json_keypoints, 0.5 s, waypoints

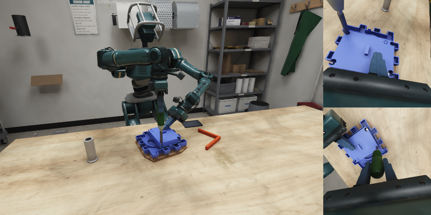R 605 -166 227, 0 0 -100, 95 -32 0, 30. L 512 -102 78, 1 -80 -60, -100 0 -1, 0. Base. Camera 1174 -435 466, -84 41 -35, 44 90 -2
{"right": {"points": [604.5, -166.4, 346.8, 581.2, -158.4, 226.7, 628.7, -174.5, 226.9]}, "left": {"points": [511.0, -5.7, 149.9, 501.6, -101.6, 77.7, 521.6, -101.6, 77.9]}, "base": [0.0, 0.0, 0.000]}

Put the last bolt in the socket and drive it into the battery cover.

{"right": {"points": [606.5, -166.0, 346.6, 596.6, -163.1, 226.6, 615.4, -169.6, 226.5]}, "left": {"points": [510.2, -5.3, 142.7, 501.3, -100.9, 69.9, 521.4, -100.7, 70.0]}, "base": [0.1, 0.1, 0.000]}
